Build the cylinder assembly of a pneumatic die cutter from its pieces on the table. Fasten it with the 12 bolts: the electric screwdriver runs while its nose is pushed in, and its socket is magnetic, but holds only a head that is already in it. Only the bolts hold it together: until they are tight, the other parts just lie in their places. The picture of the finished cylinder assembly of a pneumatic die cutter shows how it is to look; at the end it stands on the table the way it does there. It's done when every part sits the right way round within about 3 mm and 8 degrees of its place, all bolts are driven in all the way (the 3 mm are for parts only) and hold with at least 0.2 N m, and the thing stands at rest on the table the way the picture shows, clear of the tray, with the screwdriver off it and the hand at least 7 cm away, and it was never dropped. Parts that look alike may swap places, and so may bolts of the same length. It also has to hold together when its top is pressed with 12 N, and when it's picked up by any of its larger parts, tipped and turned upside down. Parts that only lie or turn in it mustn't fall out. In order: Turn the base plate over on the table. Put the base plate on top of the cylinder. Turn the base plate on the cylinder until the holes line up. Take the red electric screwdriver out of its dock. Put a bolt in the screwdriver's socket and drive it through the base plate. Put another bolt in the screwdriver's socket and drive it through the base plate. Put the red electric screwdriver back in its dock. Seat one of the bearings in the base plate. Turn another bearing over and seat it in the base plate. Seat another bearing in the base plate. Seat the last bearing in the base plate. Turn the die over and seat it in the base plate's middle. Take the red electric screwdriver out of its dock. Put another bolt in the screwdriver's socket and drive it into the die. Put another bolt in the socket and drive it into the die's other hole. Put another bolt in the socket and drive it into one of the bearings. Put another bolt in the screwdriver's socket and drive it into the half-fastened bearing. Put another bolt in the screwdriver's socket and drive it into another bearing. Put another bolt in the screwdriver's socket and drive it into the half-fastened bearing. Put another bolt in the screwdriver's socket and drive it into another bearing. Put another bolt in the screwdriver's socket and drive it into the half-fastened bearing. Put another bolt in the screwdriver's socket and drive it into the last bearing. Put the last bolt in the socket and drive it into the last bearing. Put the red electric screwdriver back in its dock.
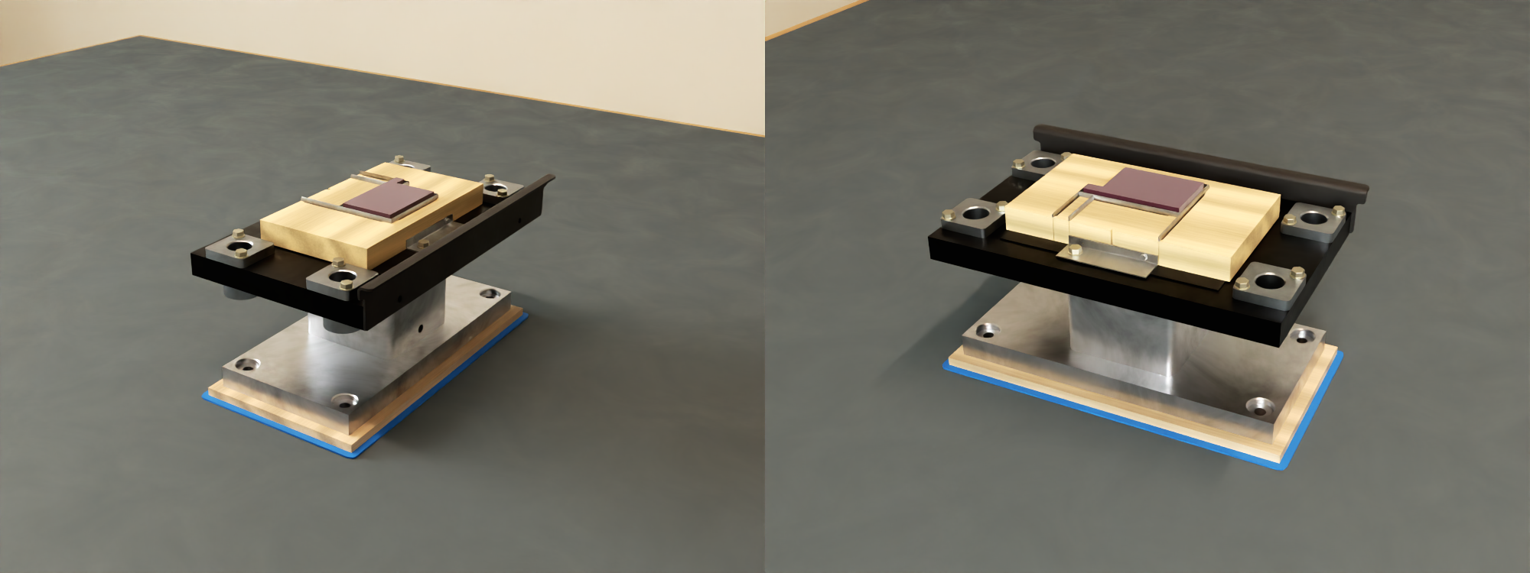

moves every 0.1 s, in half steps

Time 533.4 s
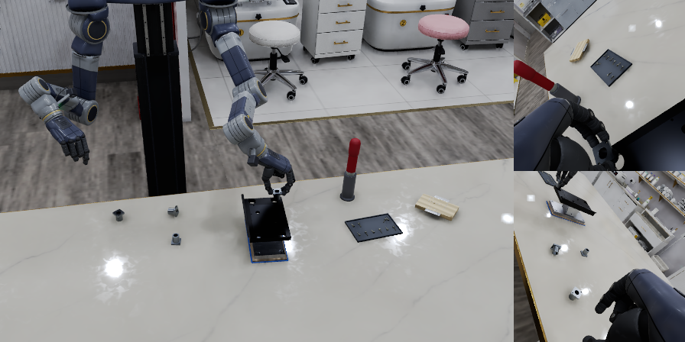C535 R372746622514598489577482439018t515524625i515570625m506544574r490540566l479539559e354747700 L520757601500600501401500487022t515471624i524435625m506434625r490457556l478458551e499717675

L499498501499500507500
L500500500499500516500
L501500499497500520500m500506498e514492500
L503500500496500521500
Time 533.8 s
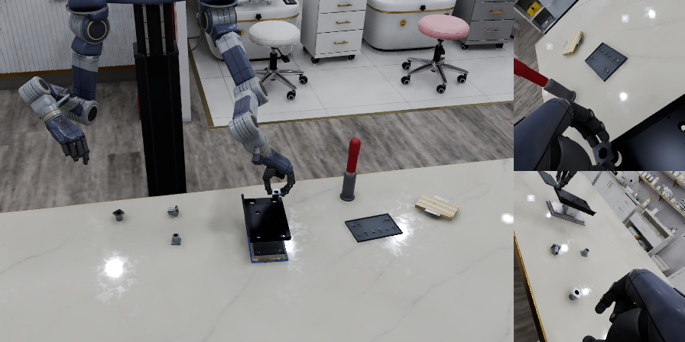C535 R372746622514598489577482439018t515524625i515570625m506544574r490540566l479539559e354747700 L520758601490600500401490487022t515471624i524435625m506434625r490457556l478458551e501717675

L501498501496500521500
L501500501496500521500
L501502501
L500504503
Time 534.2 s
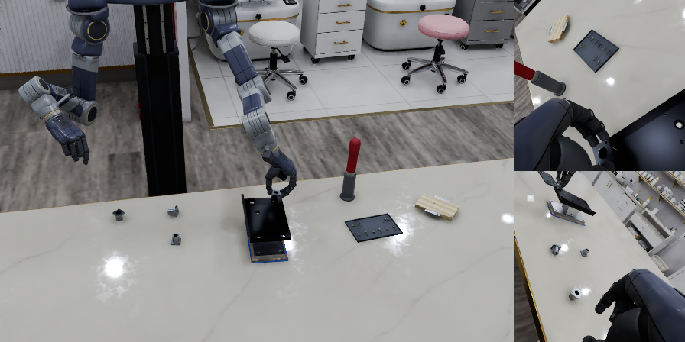C535 R372746622514598489578482439018t515524625i515570625m506544574r490540566l479539559e354748700 L520758600477597497404477487022t515471624i524435625m506434625r490457556l478458551e502716676

R499500501 L499504501
L501504501
L501502501500500497500m500507498
L503502503i498508498
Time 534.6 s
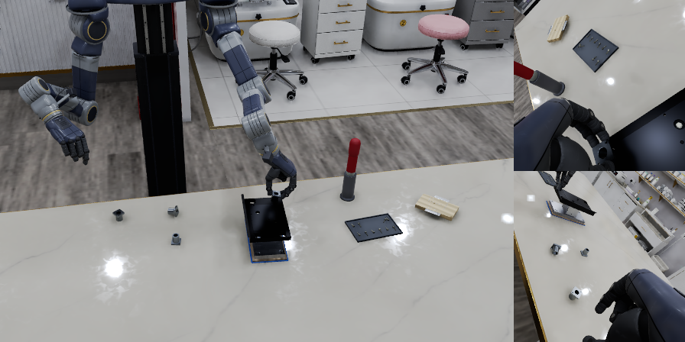C535 R372746622514598489577482439018t515524625i515570625m506544574r490540566l479539559e354748700 L520759600478597497403477487022t515471624i524435625m506434625r490457556l478458551e502717676

L501500501500500497500
L500498503500500494500t503484495
L497498503501500490500
L494498503501500487500
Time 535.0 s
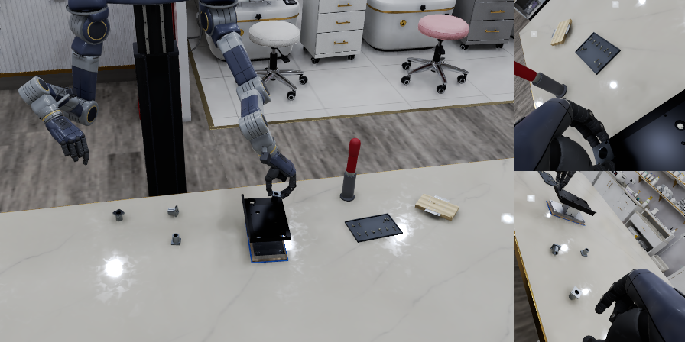C535 R372747622514598489577482439018t515524625i515570625m506544574r490540566l479539559e353748700 L520759600482598498403482487022t516471624i523434625m506434625r490457556l478458551e502717676

L494498503501500482500t501485496
L493498501503500480500
L493498501501500484500
L493498501500500489500
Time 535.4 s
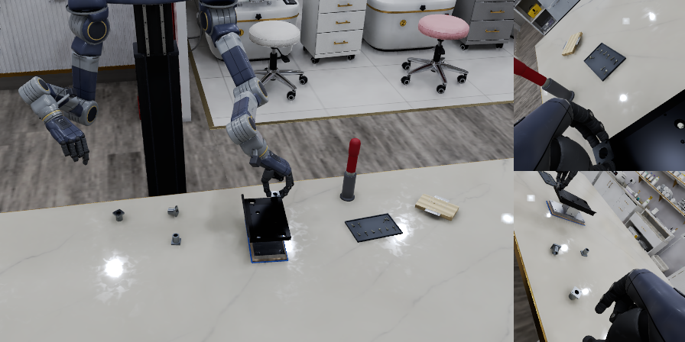C535 R372747622514598489577482439018t515524625i515570625m506544574r490540566l479539559e354748700 L519759600495600499401495487022t516471624i523434625m506434625r490457556l478458551e500717675

L494500503
L497500503501500499500
L497498503
hold
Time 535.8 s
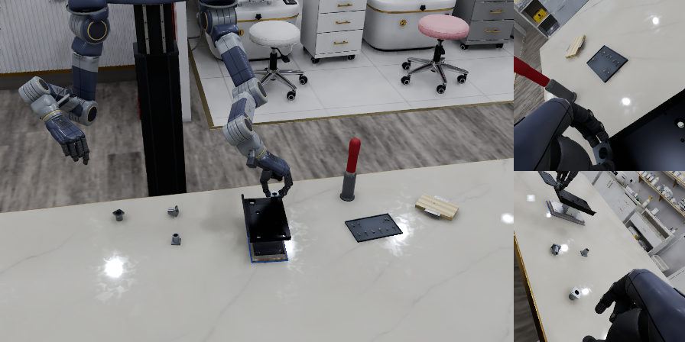C535 R372746622514598489578482439018t515524625i515570625m506544574r490540566l479539559e354748700 L518759601497600500401497487022t516471624i523434625m506434625r490457556l478458551e499717675

L499498501
hold
hold
Lt500485495
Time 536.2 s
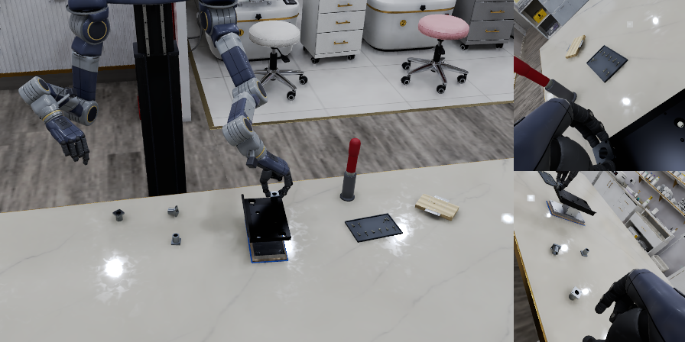C535 R372746622514598489578482439018t515524625i515570625m506544574r490540566l479539559e354748700 L518759600497600500401497487022t516471624i523434625m506434625r490457556l478458551e499717675

hold
hold
Li500508498m500507497
Lt501485496
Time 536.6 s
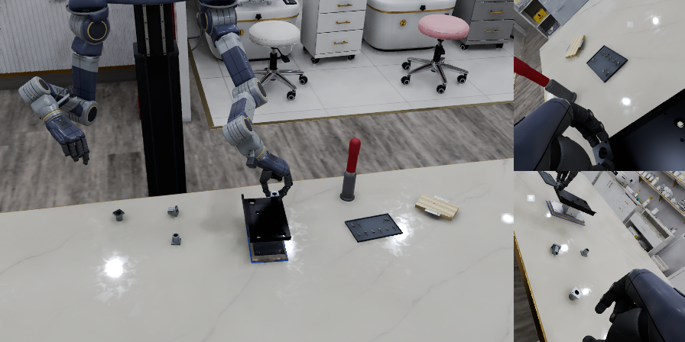C535 R372746622514598489577482439018t515524625i515570625m506544574r490540566l479539559e354748700 L518759600497600500401497487022t515471624i523434625m506434625r490457556l478458551e499717675

hold
hold
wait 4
Lt502485496
hold
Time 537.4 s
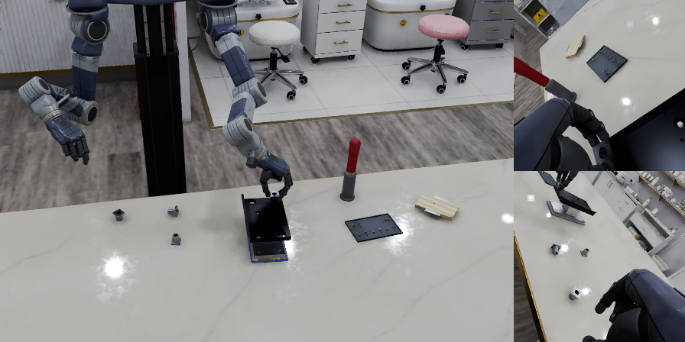C535 R372746622514598489577482439018t515524625i515570625m506544574r490540566l479539559e354748700 L518759600497600500401497487022t515471624i524434625m507434625r490457556l478458551e499717675

hold
hold
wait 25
Lt502485496
hold
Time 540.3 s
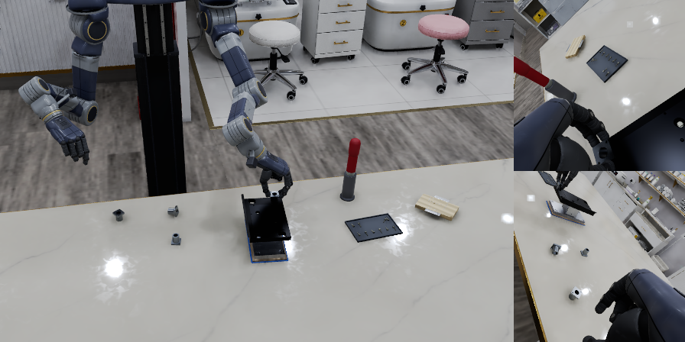C535 R372746622514598489577482439018t515524625i515570625m506544574r490540566l479539559e354748700 L518759600497600500401497487022t515471624i524434625m507434625r490457556l478458551e499717675

hold
hold
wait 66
L500500503
L500504503
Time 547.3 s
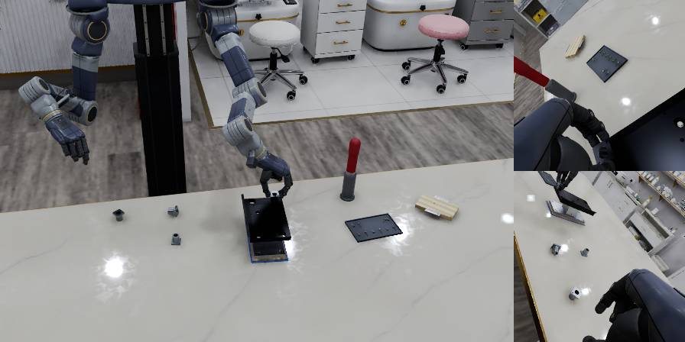C535 R372746622514598489577482439018t515524625i515570625m506544574r490540566l479539559e354748700 L518759600497600500401497487022t515471624i524434625m507434625r490457556l478458551e499717675

L501506501501500501500
L501506501
L500504503501500501500
L500504503
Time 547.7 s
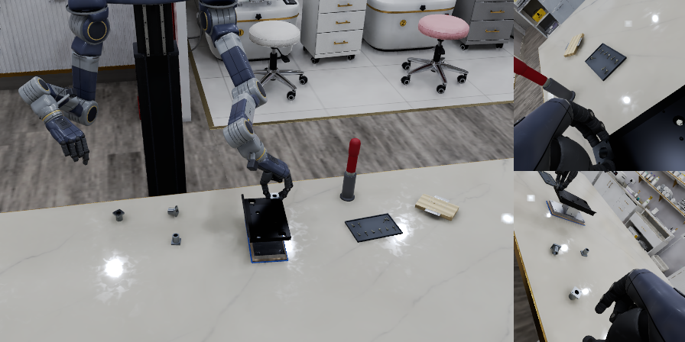C535 R372746622514598489577482439018t515524625i515570625m506544574r490540566l479539559e354748700 L519761600496600501401496487022t516471624i524434625m507434625r490457556l478458551e499717675

L501502501m499507498
hold
L503502503
hold
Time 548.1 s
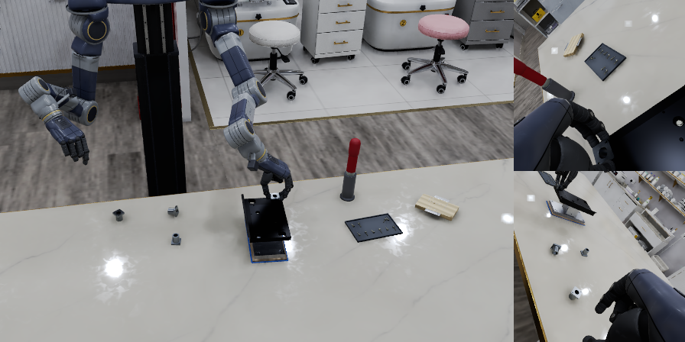C535 R372746622514598489577482439018t515524625i515570625m506544574r490540566l479539559e354748700 L519761600496600501401496487022t515471624i524434625m506434625r490457556l478458551e499717675

L500500506
hold
hold
L499500501
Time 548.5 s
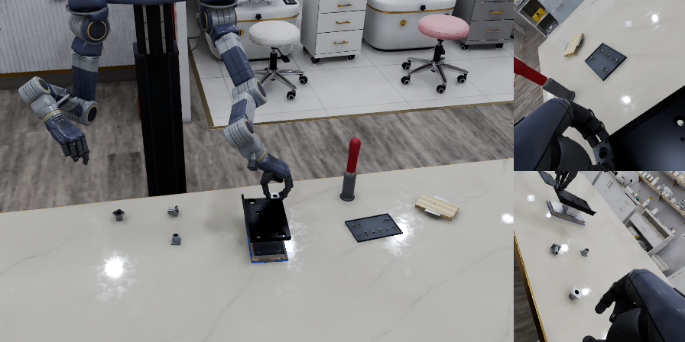C535 R372747622514598489577482439018t515524625i515570625m506544574r490540566l479539559e354748700 L519761601496600501401496487022t516471624i524434625m506434625r490457556l478458551e499717675

hold
L499502501
L501502501
hold
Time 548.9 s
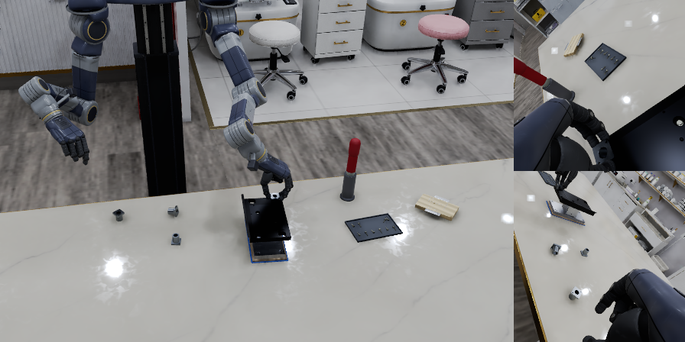C535 R372746622514598489577482439018t515524625i515570625m506544574r490540566l479539559e354748700 L519761600496600501401496487022t516471624i524434625m506434625r490457556l478458551e499717675

L500502503
Lt501485496
hold
L500502506
L500504506
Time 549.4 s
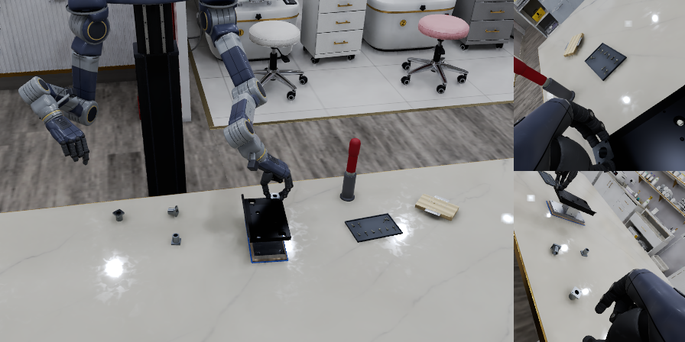C535 R372746622514598489577482439018t515524625i515570625m506544574r490540566l479539559e354748700 L519761601496600501401496487022t516471624i524434625m506434625r490457556l478458551e499717675

hold
hold
Lt500485496
L500504503
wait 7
L500502506
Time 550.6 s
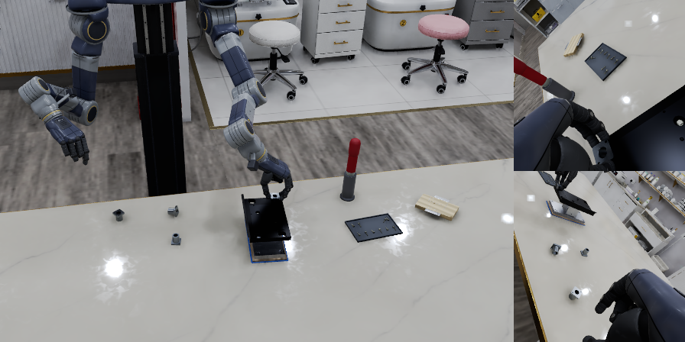C535 R372746622514598489577482439018t515524625i515570625m506544574r490540566l479539559e354748700 L519761600496600501401496487022t515471624i524434625m506434625r490457556l478458551e499717675

L501500504
hold
L501500501i500507498
L500502500
